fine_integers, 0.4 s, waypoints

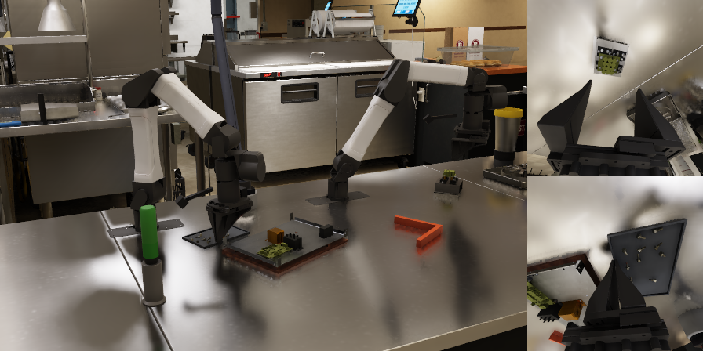R 256 -162 777, 2 3 -100, -95 -31 -3, 3. L 156 670 882, -7 9 -99, -65 75 12, 74. Camera 1538 -589 1307, -89 38 -26, 40 92 -2
25598,-16201,77695,-25146,18139,-8,265,15622,66993,88208,10772,-29113,-1724,7439

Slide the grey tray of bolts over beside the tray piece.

25620,-16252,77695,-25105,18040,39,1765,15645,66938,88226,10720,-29249,-1743,7436
